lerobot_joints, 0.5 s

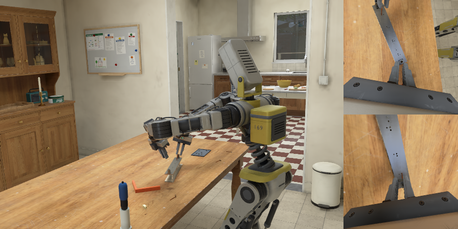R joints 93 2 -114 74 -91 56 -49, 504 62 857, 22 14 -96, 79 55 26, 14. L joints 83 73 -93 106 -71 68 -63, 401 271 912, 0 -44 -90, -100 0 0, 10. Torso joints 405. Base. Camera -894 1416 1481, 72 -67 -19, -69 -73 -4
{"right_j1.pos": 92.8, "right_j2.pos": 1.7, "right_j3.pos": -114.4, "right_j4.pos": 74.4, "right_j5.pos": -91.2, "right_j6.pos": 55.8, "right_j7.pos": -49.0, "right_grip.pos": 13, "left_j1.pos": 82.7, "left_j2.pos": 73.4, "left_j3.pos": -92.6, "left_j4.pos": 106.3, "left_j5.pos": -71.3, "left_j6.pos": 68.2, "left_j7.pos": -63.1, "left_grip.pos": 9, "t1.pos": 404.9, "forward.pos": 0.0, "left.pos": 0.0, "turn_left.pos": 0.0}

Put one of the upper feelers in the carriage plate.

{"right_j1.pos": 92.3, "right_j2.pos": 1.5, "right_j3.pos": -114.8, "right_j4.pos": 74.4, "right_j5.pos": -91.7, "right_j6.pos": 55.6, "right_j7.pos": -48.6, "right_grip.pos": 0, "left_j1.pos": 82.2, "left_j2.pos": 73.3, "left_j3.pos": -93.0, "left_j4.pos": 106.1, "left_j5.pos": -71.5, "left_j6.pos": 67.5, "left_j7.pos": -63.4, "left_grip.pos": 9, "t1.pos": 409.3, "forward.pos": 0.0, "left.pos": 0.0, "turn_left.pos": 0.0}
